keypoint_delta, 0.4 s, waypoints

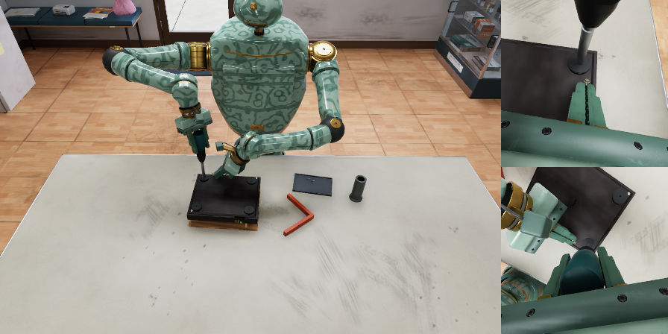R -170 771 938, 16 97 -19, -76 0 -65, 37. L -123 908 945, -63 76 12, 19 0 98, 2. Base. Camera 991, 0 68 74, 100 0 0

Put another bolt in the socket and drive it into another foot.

R498498500493499494508499506 L499503500500501495502501504 B500500500
